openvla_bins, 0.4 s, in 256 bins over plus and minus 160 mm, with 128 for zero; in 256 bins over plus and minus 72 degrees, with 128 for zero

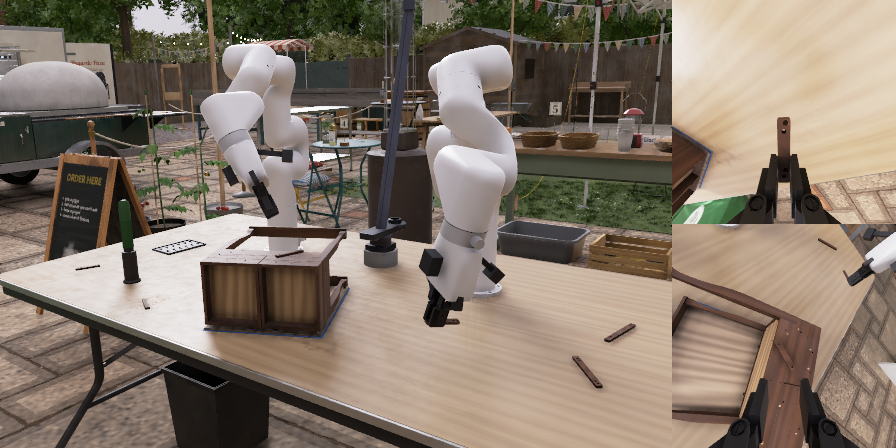R -154 -42 1394, 47 87 -14, 3 -17 -98, 32. L 181 157 1108, -21 89 39, 32 45 -84, 11. Camera 544, -3 -97 -23

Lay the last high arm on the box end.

109 102 156 125 164 83 92 85 86 170 136 138 154 0
